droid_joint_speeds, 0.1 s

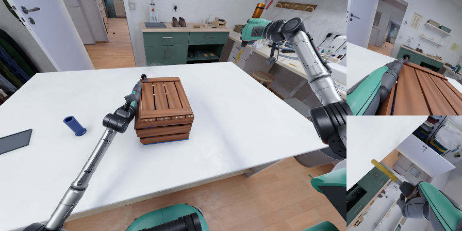R joints 73 55 -28 61 86 -38 -121, 745 -537 1115, 87 -49 -11, 47 87 -14, 0, tips 34 64 102, 20 39 66, 5 38 66, -9 34 62, -22 32 59. L joints 28 12 -31 101 7 -33 76, 616 -29 878, 40 -81 -44, -92 -34 -22, 31, tips 55 -104 74, 27 -145 95, 4 -155 100, -18 -146 96, -40 -123 85. Torso joints 198. Base. Head -14 37. Camera 162 -17 1244, 65 -19 -74, -23 -97 5

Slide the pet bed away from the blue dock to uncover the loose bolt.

[0.00, 0.02, 0.00, 0.03, -0.01, 0.00, 0.03, 1.00, 0.000, 0.000, 0.000, 0.000, 0.000, 0.000, 0.000, 0.000, 0.000, 0.000, 0.000, 0.000, 0.000, 0.000, 0.000, 0.11, 0.11, -0.18, 0.00, -0.16, -0.01, 0.33, 0.74, 0.024, 0.008, 0.000, 0.003, -0.008, -0.018, 0.000, 0.000, 0.000, 0.000, 0.000, 0.000, 0.000, 0.000, 0.000, -0.004, 0.001, 0.001, -0.01, 0.00, 0.00]
